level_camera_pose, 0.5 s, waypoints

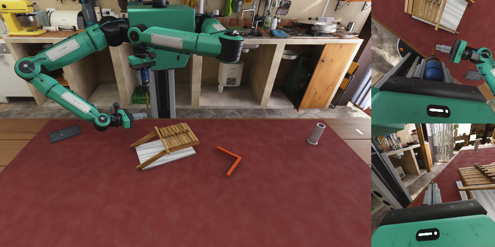R -214 583 852, 84 15 52, 52 0 -85, 2. L -192 397 869, 0 100 0, -85 0 -52, 36. Base. Camera 700, 0 60 80, 100 -1 0
R446646463584515552552500415002 L452599467500600500415500448036 B500500500

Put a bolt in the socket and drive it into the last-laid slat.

R447646463584515552552500415000 L452599467500600500415500448000
